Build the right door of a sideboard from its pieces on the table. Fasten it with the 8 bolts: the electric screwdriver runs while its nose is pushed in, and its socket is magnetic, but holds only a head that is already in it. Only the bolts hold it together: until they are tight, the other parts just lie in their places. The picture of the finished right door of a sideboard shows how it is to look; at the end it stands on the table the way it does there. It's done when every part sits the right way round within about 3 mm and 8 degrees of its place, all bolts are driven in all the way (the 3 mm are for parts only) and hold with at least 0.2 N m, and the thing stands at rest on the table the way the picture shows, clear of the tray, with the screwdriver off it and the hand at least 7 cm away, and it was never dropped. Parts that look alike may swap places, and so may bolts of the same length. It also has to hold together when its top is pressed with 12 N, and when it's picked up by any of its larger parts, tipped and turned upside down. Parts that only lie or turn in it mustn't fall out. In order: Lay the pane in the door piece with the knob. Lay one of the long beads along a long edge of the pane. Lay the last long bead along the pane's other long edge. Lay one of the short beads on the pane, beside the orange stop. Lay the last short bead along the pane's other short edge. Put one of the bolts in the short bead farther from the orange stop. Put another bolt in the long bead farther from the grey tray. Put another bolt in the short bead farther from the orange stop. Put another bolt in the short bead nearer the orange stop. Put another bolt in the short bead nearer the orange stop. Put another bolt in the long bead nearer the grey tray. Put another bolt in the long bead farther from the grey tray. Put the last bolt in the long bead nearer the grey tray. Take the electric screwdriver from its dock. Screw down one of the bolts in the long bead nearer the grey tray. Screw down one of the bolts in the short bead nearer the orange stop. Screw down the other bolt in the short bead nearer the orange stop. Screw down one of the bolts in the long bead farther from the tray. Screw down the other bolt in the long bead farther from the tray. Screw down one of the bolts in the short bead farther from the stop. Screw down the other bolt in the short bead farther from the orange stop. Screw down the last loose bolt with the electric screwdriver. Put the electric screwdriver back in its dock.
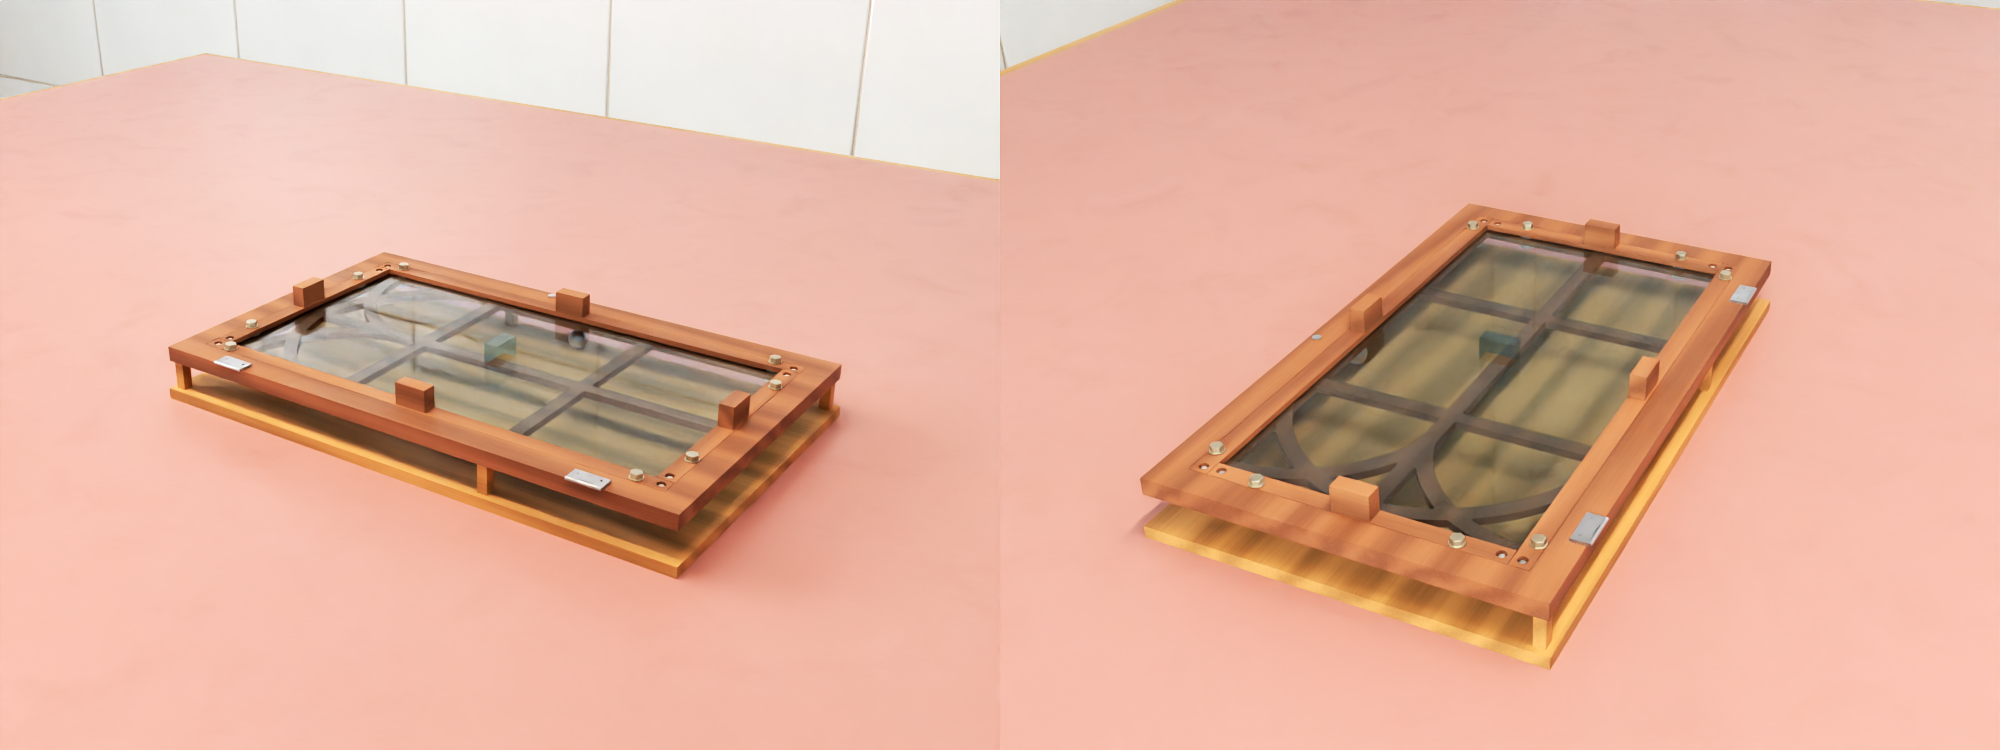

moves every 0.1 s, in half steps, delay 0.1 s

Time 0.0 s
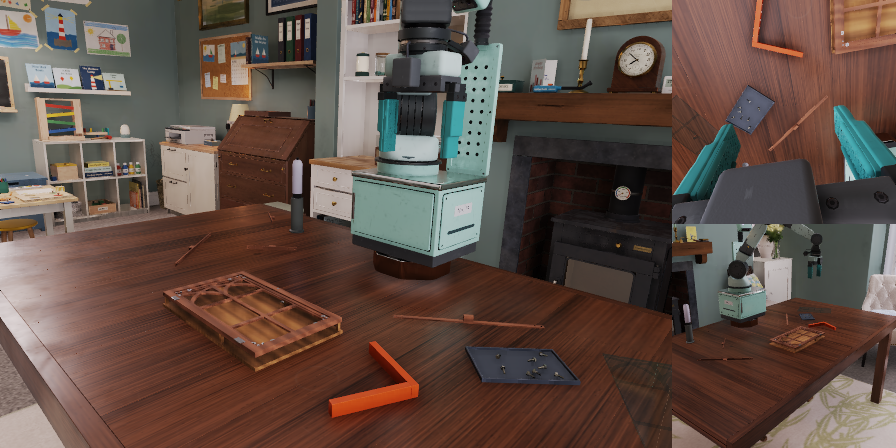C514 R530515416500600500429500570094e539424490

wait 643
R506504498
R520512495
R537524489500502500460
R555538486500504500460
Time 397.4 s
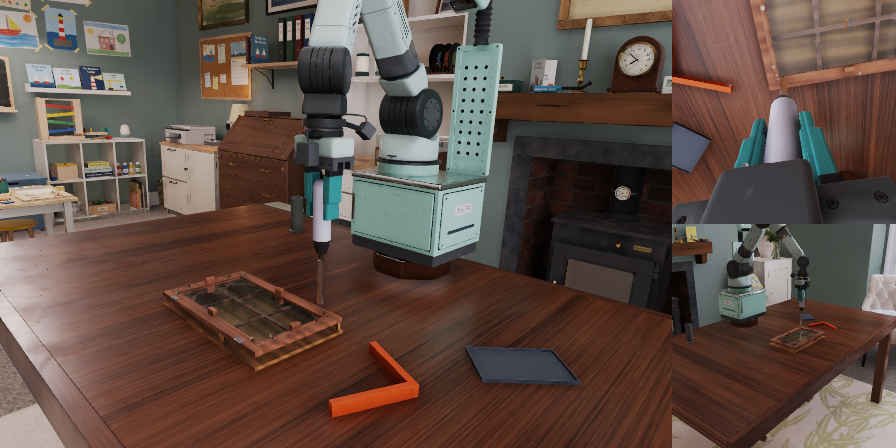C514 R496546442500600500429500570031e512428496

hold
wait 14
R502500500
R504502502
R506506506
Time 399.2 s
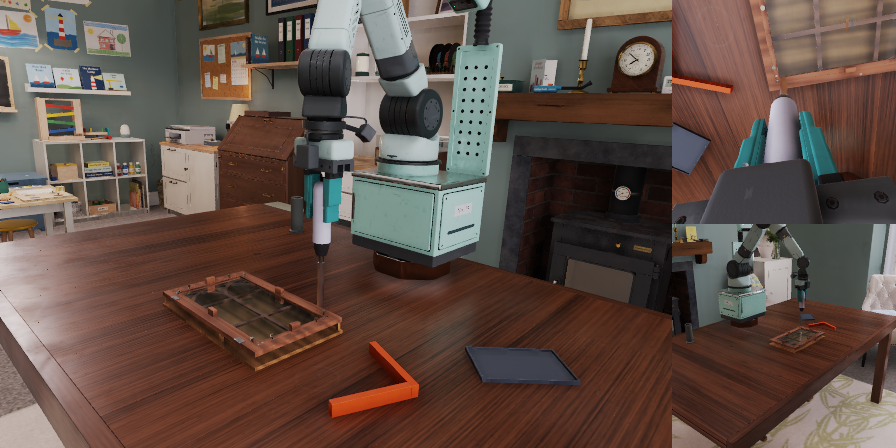C514 R496546442500600500429500570031e512429496

R506508506
R506508504
R504506502
R500504502
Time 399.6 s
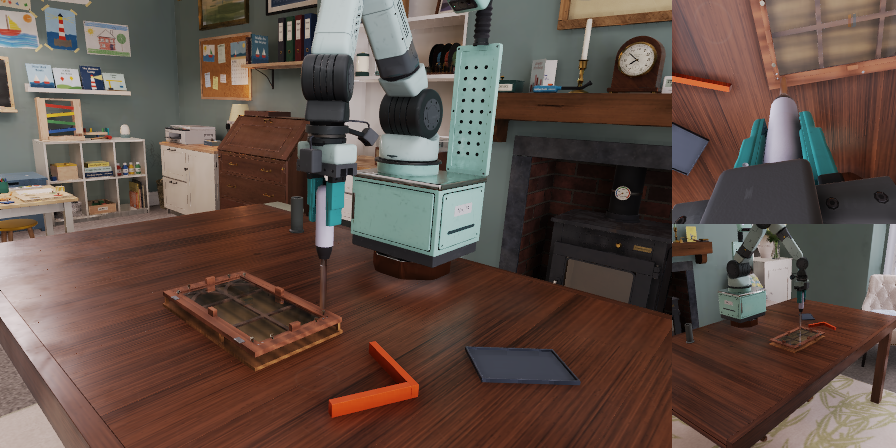C514 R498548442500600500429500570031e512429495

R500504500
R500504500
R500504500
R500504502
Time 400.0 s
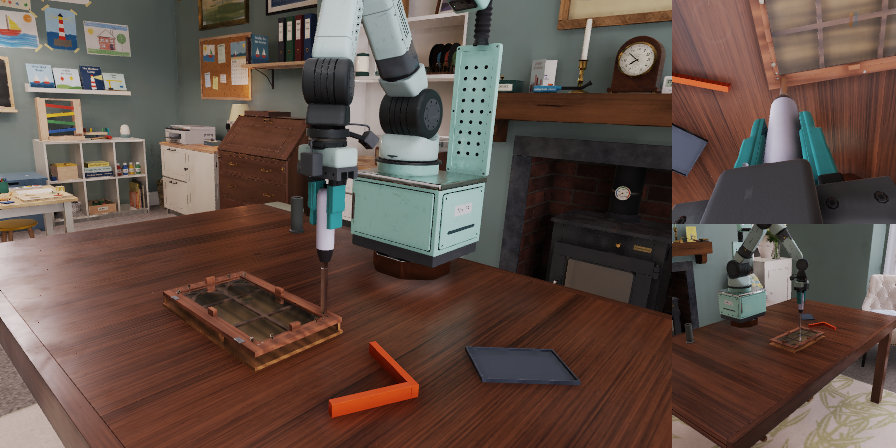C514 R498549443500600500429500570031e512429495

R500506502
R502504502
hold
R500506502
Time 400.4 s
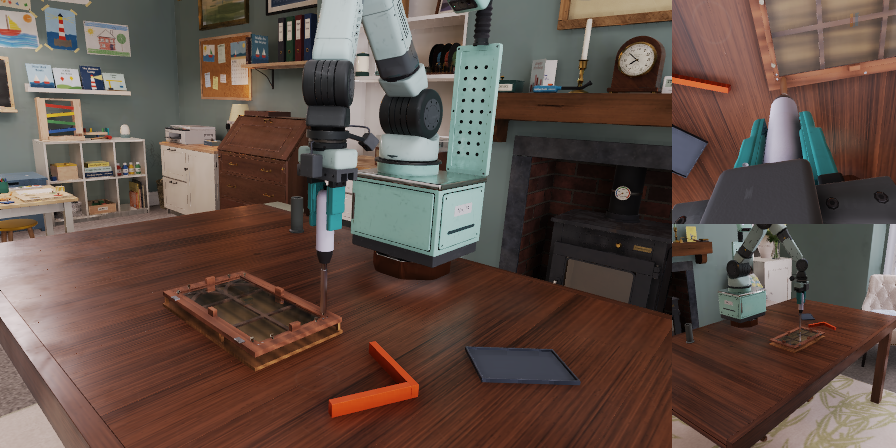C514 R498550443500600500429500570031e512429494

R500506502
R500506502
R500506500
R500508500
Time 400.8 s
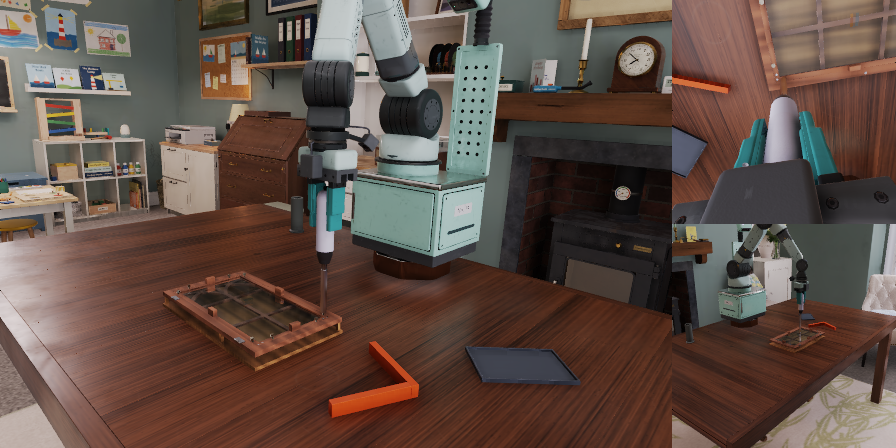C514 R498550443500600500429500570031e511430494

hold
hold
R500506502
hold
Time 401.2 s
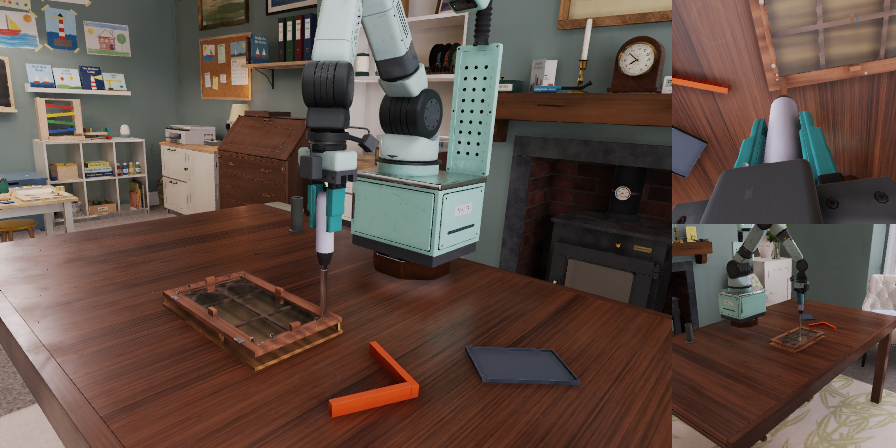C514 R498551443500600500429500570031e511430494

hold
hold
R500506502
hold
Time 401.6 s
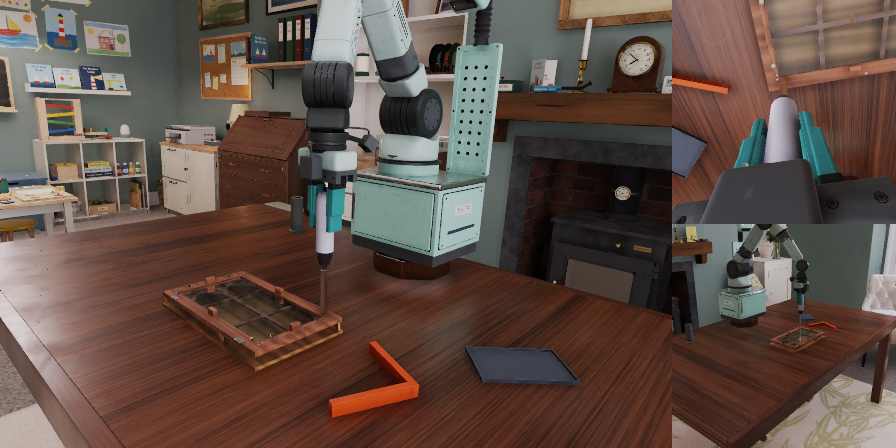C514 R498551443500600500429500570031e511430494

R500508502
hold
hold
hold
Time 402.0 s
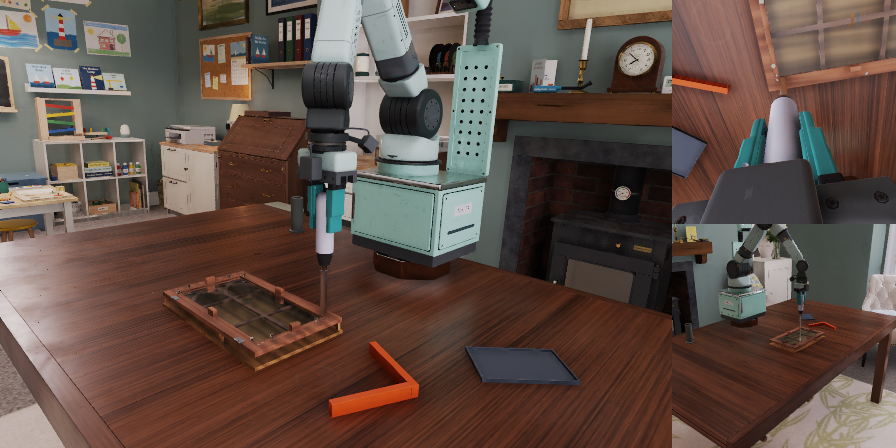C514 R498551443500600500429500570031e511430494

hold
hold
hold
R500508500
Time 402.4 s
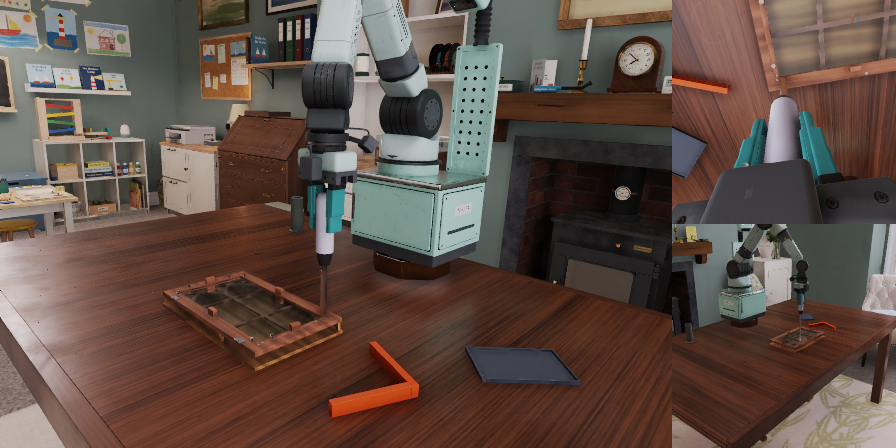C514 R498551443500600500429500570031e511430494

hold
hold
hold
hold
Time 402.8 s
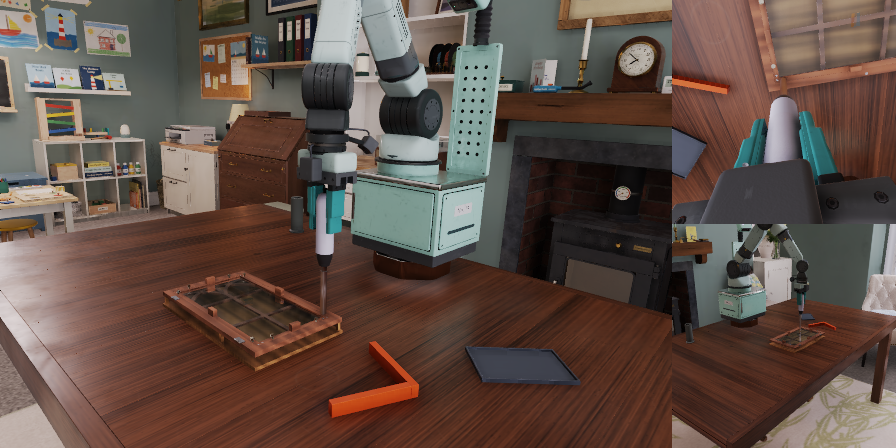C514 R498551442500600500429500570031e511430494

R500506502
hold
hold
hold
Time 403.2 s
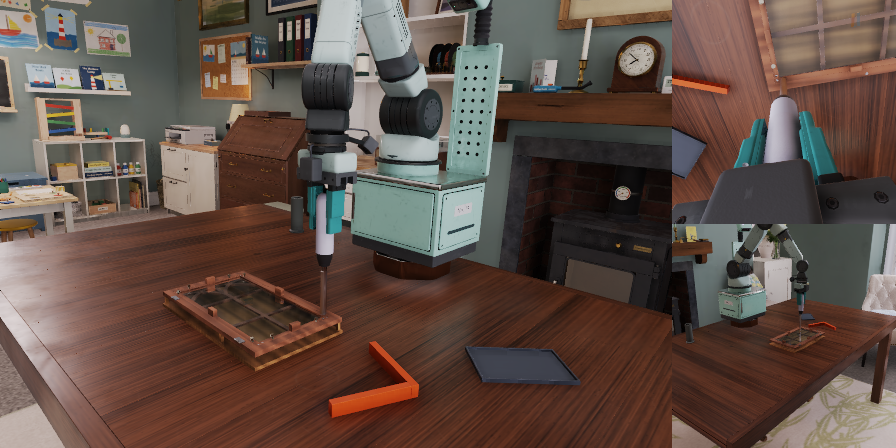C514 R498551443500600500429500570031e511430494

R500508502
hold
hold
hold
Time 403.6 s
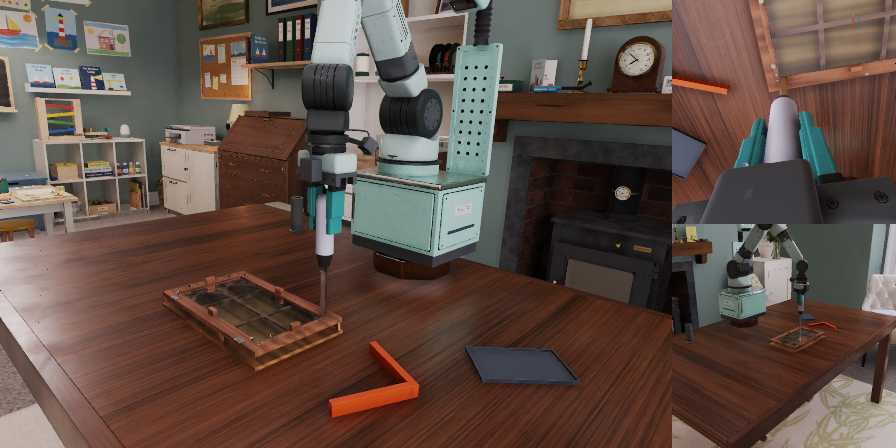C514 R498552443500600500429500570031e511430493

hold
hold
hold
hold
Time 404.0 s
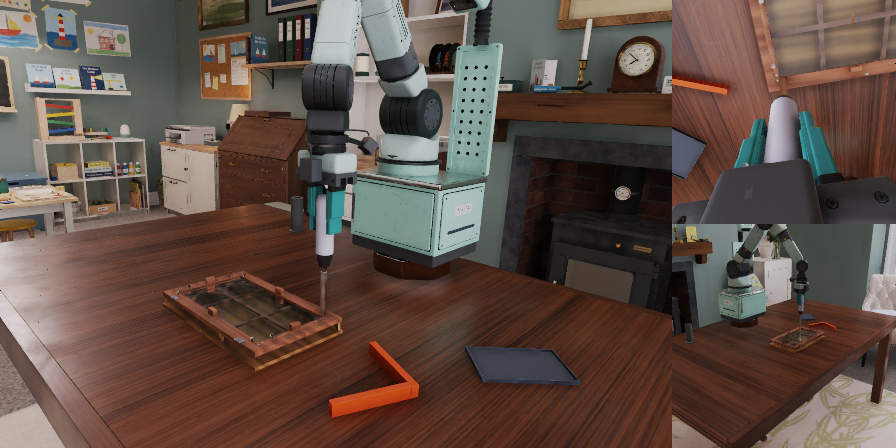C514 R498552443500600500429500570031e511430494

hold
hold
hold
hold
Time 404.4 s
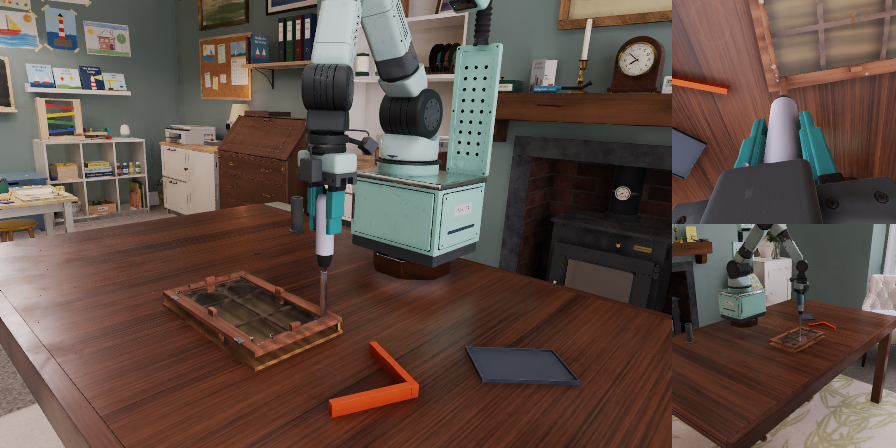C514 R498552443500600500429500570031e511430493

hold
hold
hold
hold
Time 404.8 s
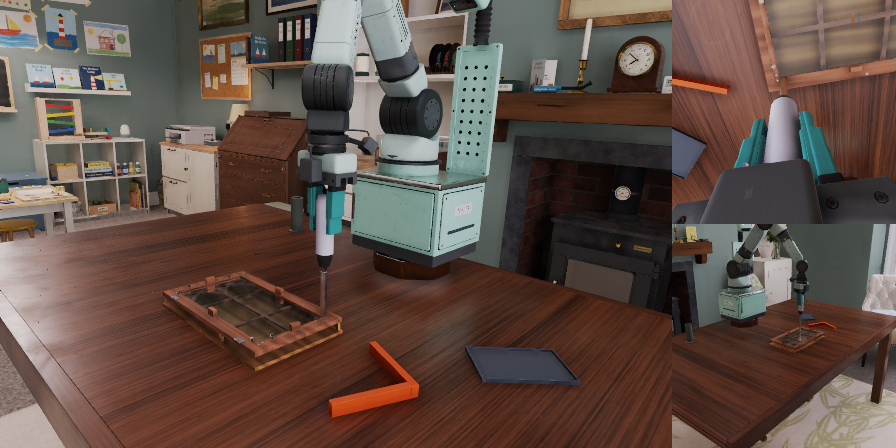C514 R498552443500600500429500570031e511430493

hold
hold
hold
hold
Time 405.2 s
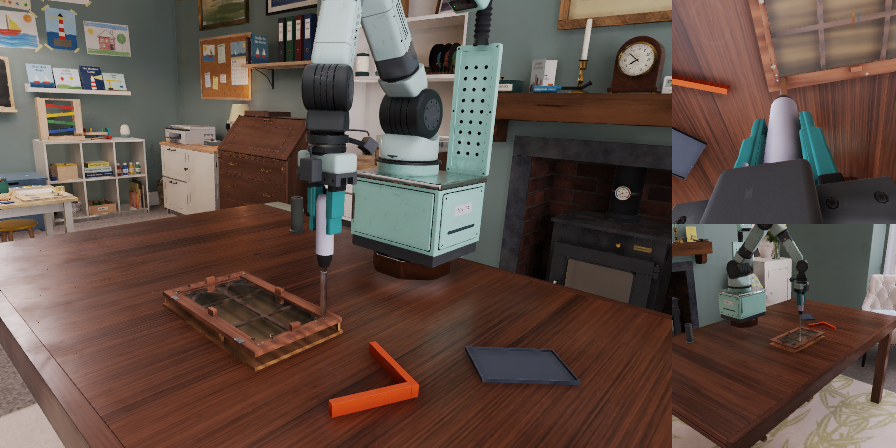C514 R498552443500600500429500570031e511430493

R500506498504500500500
R495502490510500497500
R490500477518500493500
R483504463525500488500e463554455
